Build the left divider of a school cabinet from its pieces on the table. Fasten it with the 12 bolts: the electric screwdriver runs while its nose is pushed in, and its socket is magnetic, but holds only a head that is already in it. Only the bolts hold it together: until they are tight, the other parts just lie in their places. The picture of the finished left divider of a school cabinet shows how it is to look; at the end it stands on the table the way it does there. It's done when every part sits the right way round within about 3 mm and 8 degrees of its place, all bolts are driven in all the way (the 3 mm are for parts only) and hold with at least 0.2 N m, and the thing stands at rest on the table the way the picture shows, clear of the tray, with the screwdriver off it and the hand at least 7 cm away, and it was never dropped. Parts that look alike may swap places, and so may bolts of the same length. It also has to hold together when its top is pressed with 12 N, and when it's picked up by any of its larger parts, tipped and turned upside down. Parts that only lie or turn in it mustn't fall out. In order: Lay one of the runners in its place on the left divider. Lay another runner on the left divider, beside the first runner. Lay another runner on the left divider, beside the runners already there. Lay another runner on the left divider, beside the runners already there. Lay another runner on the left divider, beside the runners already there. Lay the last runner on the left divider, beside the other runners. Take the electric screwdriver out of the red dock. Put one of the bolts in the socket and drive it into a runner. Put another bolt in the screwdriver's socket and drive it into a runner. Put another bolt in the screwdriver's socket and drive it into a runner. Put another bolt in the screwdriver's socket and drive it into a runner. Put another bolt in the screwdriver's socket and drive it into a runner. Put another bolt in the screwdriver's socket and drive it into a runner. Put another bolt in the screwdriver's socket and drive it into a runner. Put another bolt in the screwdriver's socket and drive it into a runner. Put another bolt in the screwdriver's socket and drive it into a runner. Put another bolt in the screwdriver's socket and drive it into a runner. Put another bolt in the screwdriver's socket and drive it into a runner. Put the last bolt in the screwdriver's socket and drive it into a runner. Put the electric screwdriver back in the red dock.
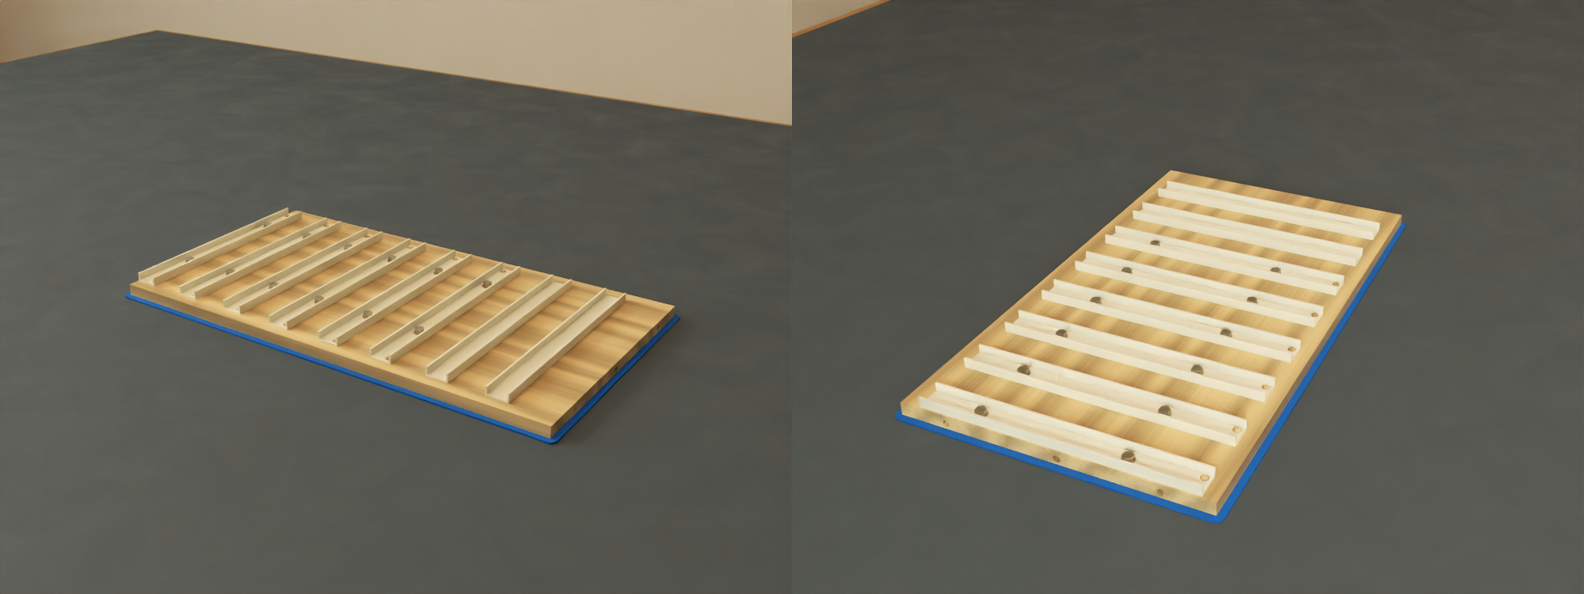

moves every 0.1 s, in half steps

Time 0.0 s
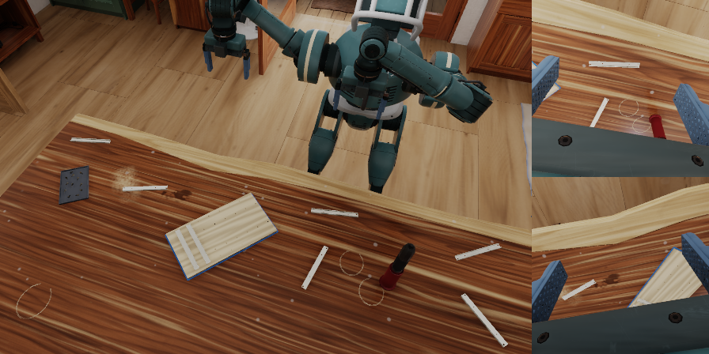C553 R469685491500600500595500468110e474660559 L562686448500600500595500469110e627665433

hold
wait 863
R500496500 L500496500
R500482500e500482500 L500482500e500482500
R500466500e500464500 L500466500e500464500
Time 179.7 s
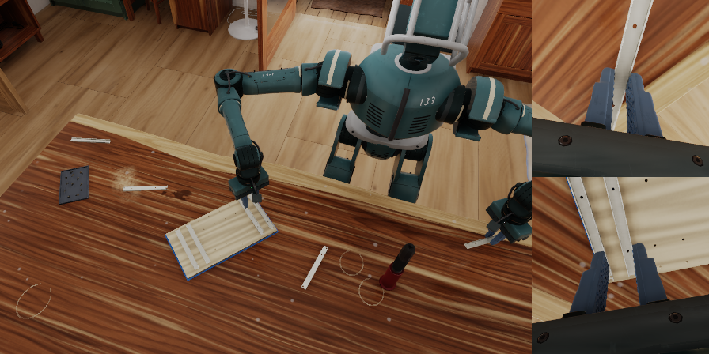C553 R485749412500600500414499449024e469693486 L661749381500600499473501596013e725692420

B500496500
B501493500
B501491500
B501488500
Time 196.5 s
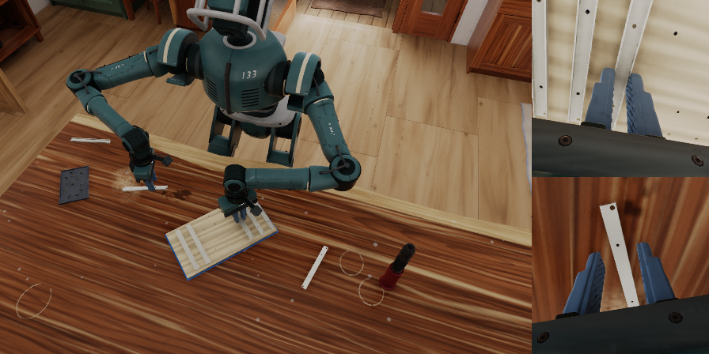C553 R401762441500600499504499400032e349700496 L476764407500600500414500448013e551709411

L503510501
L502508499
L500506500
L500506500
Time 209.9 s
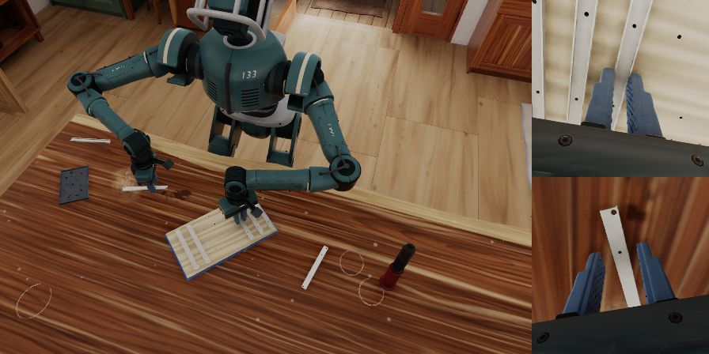C553 R401767441500600500503500400032e350702496 L476766407500600500414500448013e552710411

R503518501500500500500
R500508500
hold
hold
R499500498500500500475
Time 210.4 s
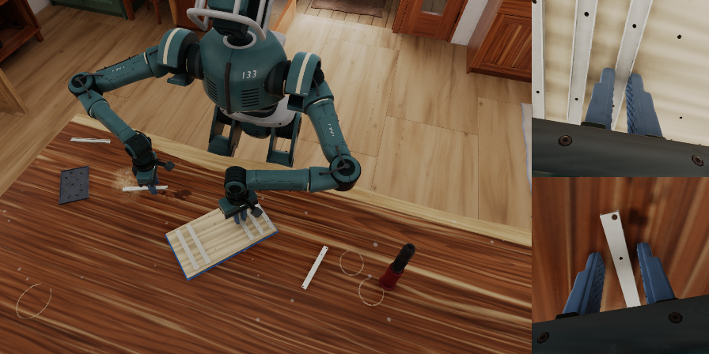C553 R401769441500600500503500400032e350703496 L476766407500600500414500448013e552710411

hold
hold
hold
hold
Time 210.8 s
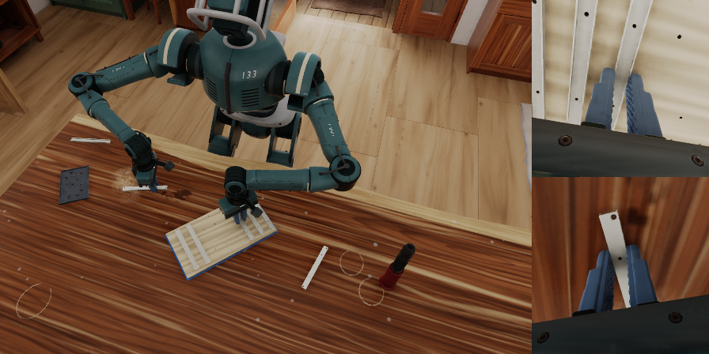C553 R401769441500600500503500400013e350703496 L476766407500600500414500448013e552710411

hold
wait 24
L501508502502500499514
L501508502502500499511
hold
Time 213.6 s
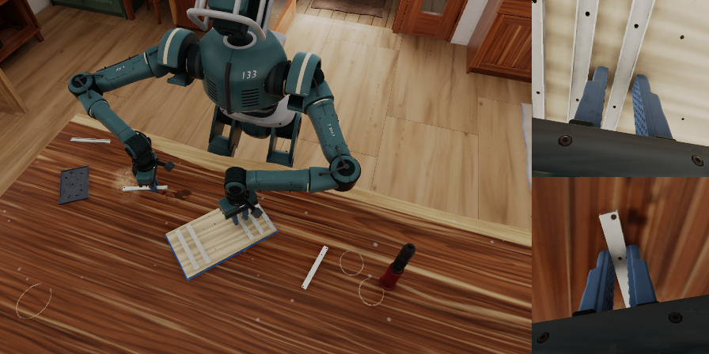C553 R401769441500600500503500400013e350703496 L476766407500600500414500448024e552710412

hold
R500496500 L500498500
R498484501 L500480500
R501466502499500498500 L496460502501500502500
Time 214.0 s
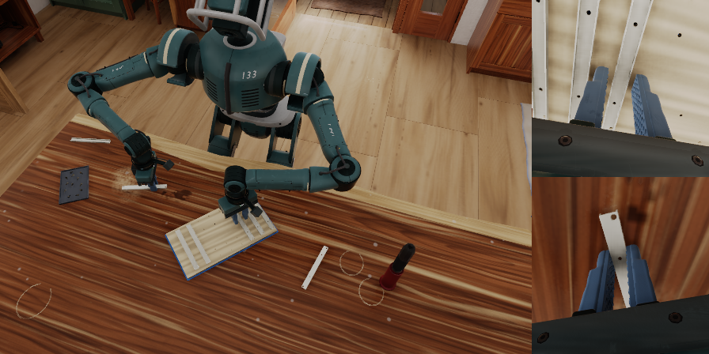C553 R401767441500600500503500400013e350703496 L476765407500600500414500448024e552710411

R509448500498500492500 L490446507502500508500
R521438498494498479500 L480440513506498520505
R536434495486496460500 L468440521516494539500
R546434494481494445500 L458444528522492556500
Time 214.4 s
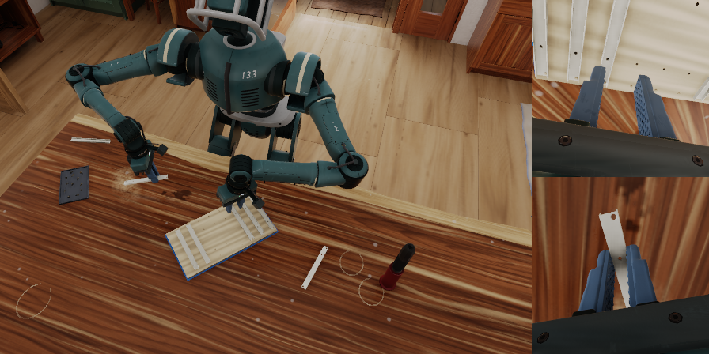C553 R406754441516599494504494400013e348699501 L472752410484599506416489446029e556707412

R554434491474492432500 L453446531526492568500
R556432487471492425500 L448446534531492574505
R556430487468492424500 L448446534532494576500
R554428488467494423500 L448446535532494576500
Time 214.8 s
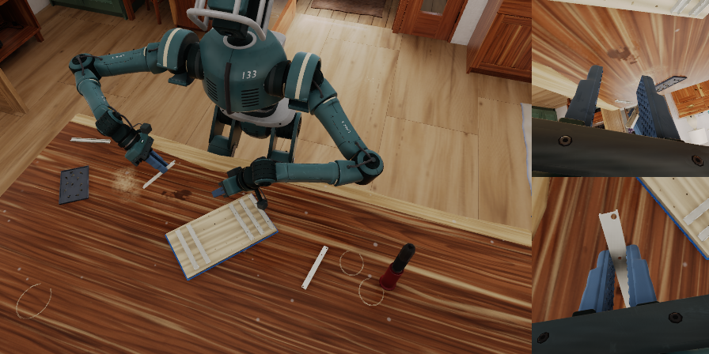C553 R419737439569569478500469405013e345699516 L460739418431568524436458435034e569714420

R553426489467496423500 L448444535534494575500
R551424490467498427500e503520523 L450442534535496572500
R551426490467498431500 L451442532533496569500
R546434490472500440500 L455448525528496560500
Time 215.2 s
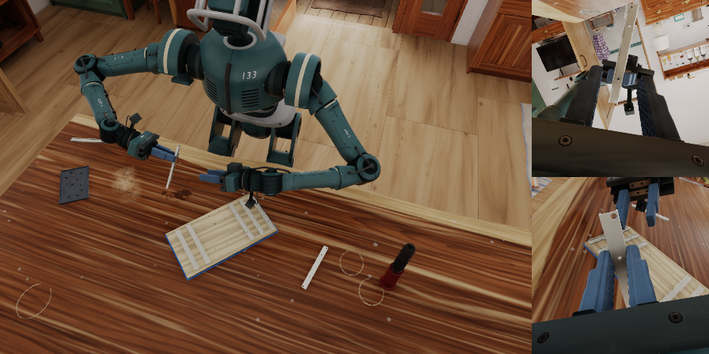C553 R429723438592524470484453413013e346704522 L451728425408524532460449423034e572729430

R538448492481500458500 L459460521520498544500
R533466494489500474500 L465474520513500525500
R529480494 L471484517505500511500
R521490494498500496500 L477494512
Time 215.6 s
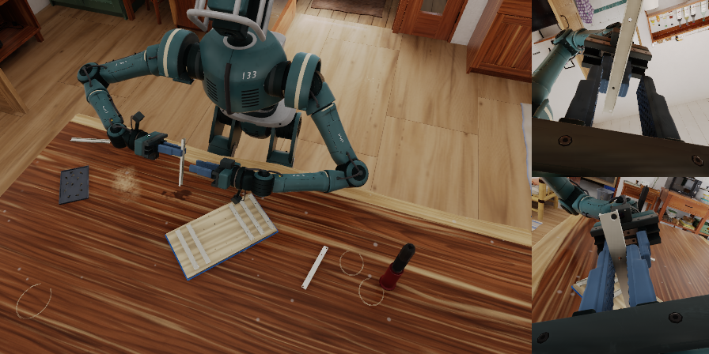C553 R436714436595500468473450418013e347710519 L443721429405500532472450418034e565738433

R510496497 L488498506
L496500502
R500500500
hold
hold
L500500500
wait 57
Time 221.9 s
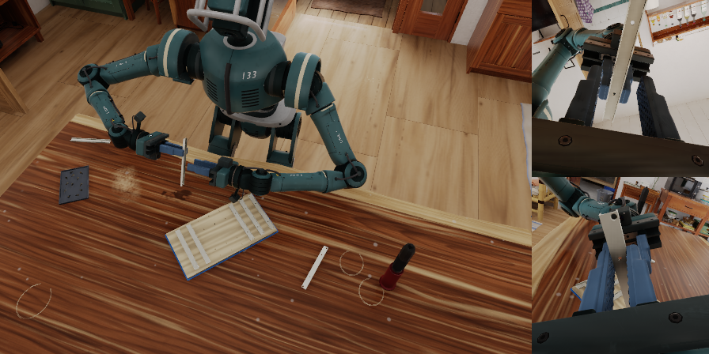C553 R437714436595500468473450418013e348711518 L442721430405500532472450418034e564738432

L496500502
L481498507500498500500
L471496510501496502500
L473496509501496502500
